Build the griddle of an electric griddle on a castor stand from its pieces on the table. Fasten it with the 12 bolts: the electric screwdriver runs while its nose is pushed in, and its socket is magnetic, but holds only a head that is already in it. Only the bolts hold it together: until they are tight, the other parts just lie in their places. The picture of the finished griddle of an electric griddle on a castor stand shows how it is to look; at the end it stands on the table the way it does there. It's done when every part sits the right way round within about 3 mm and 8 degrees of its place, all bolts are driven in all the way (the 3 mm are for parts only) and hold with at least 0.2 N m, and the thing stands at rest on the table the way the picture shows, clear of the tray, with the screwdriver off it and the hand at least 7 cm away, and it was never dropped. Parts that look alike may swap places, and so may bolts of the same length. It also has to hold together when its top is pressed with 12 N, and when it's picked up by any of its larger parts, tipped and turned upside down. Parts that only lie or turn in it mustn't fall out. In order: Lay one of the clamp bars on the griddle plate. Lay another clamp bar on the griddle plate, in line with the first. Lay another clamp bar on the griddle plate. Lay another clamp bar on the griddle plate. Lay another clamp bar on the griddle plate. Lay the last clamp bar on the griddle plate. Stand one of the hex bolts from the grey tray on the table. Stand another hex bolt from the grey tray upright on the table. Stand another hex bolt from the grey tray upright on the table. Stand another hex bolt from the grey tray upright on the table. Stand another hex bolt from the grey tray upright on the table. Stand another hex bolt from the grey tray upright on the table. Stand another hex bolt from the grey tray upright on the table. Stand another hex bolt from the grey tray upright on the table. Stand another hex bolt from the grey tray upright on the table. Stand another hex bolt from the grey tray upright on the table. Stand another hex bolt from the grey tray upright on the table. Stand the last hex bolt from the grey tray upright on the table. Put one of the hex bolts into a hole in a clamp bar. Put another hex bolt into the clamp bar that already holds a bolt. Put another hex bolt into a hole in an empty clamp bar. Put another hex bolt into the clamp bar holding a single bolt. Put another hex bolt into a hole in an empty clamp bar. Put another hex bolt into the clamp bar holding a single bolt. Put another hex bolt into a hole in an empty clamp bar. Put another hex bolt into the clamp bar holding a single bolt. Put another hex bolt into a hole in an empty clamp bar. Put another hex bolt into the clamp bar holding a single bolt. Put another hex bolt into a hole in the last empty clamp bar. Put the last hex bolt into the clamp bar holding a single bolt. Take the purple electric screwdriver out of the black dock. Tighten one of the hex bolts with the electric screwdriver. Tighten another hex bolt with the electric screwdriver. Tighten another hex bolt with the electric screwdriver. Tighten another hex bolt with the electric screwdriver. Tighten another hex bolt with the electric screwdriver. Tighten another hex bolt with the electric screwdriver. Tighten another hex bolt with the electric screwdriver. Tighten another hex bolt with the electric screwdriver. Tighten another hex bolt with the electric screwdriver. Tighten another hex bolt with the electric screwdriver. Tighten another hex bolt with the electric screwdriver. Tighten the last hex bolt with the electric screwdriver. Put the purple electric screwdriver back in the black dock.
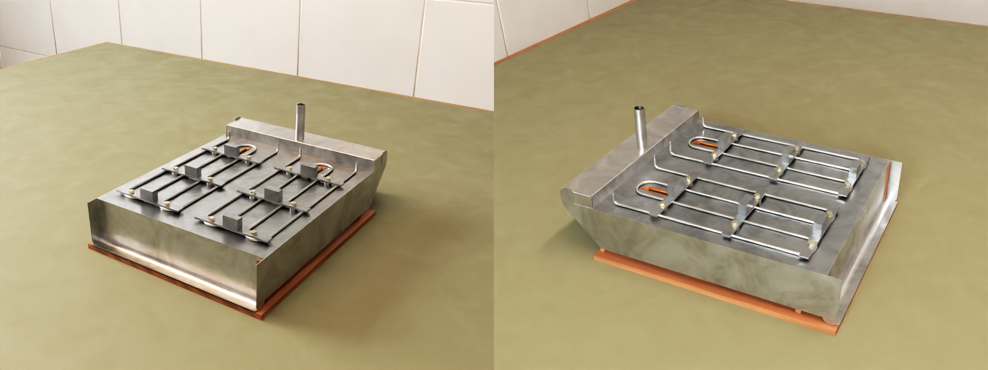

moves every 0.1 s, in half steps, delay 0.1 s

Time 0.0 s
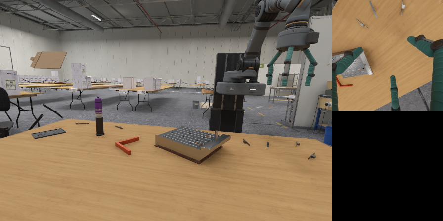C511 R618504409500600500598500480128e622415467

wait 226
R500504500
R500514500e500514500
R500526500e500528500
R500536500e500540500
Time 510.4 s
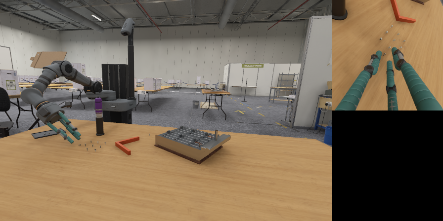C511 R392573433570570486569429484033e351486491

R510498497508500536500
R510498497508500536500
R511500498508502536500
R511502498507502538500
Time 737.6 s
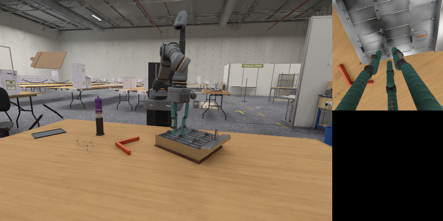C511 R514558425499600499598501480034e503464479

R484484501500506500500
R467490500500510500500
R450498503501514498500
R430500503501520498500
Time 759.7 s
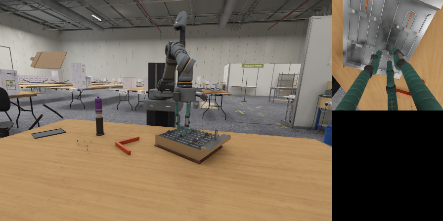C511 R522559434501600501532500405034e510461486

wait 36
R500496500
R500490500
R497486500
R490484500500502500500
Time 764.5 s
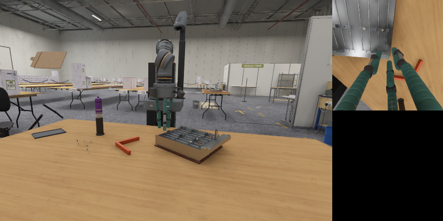C511 R493555431501600501504500400034e493459485

R401500486500526500500
R402500484499526502500
R399500484499526502500
R401500486500526500500
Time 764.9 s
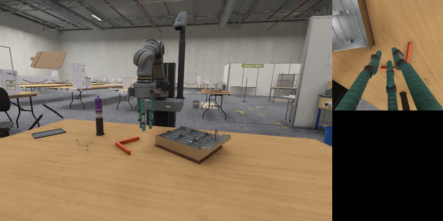C511 R471555427501600500484500401034e481461482

R398500486500528500500
R398500486499528502500
R400500487500526503500
R404500488499526502500
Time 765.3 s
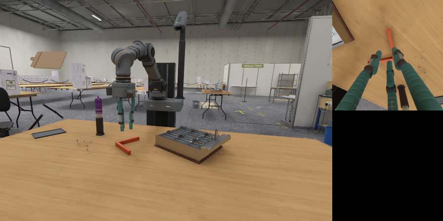C511 R449555425501600501464501407034e467467478

R404502485499526502500
R401500486499528502500
R405502486500526500500
R411504488500524500500
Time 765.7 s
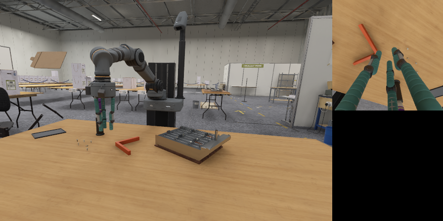C511 R428555422501600501445501416034e452476475

R421510488499520502500
R437520490497516500500
R456532492497512500500
R476546492499508502500
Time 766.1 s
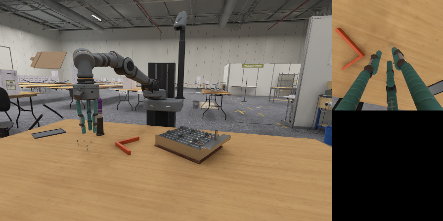C511 R415558420501600500436501423034e442485473

R492554494
R497550498
R497540500
R497528500
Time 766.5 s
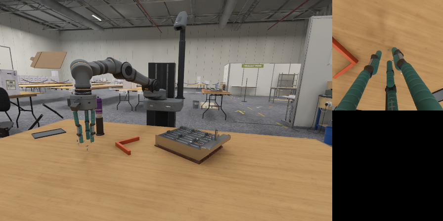C511 R412570420500600500434500425034e440491471

R501520498
R501510498
R500504500
hold
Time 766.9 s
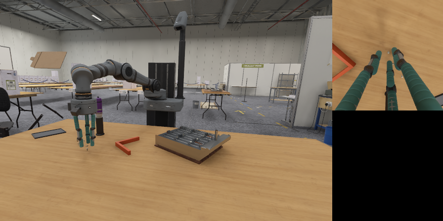C511 R412573420500600500434500425034e441492471

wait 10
R500502500500500500481
R498506499
R498510499498500499500
R497512500
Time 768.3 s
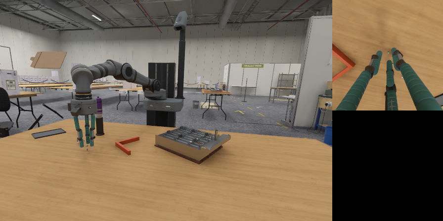C511 R412574420500600500434500425022e441493471

R497512500
R498514499
R498516499
R500514500
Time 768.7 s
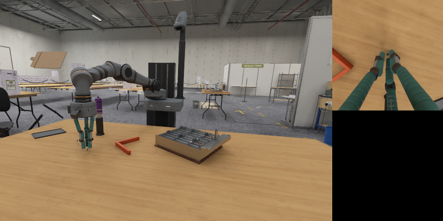C511 R412577420501600499434500425015e440494471

R500508500
hold
hold
R500500500
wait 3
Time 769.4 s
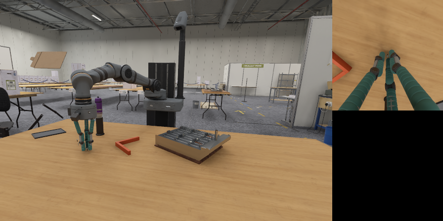C511 R412579420501600499434500425015e440495471

hold
hold
hold
R500500500500500500485
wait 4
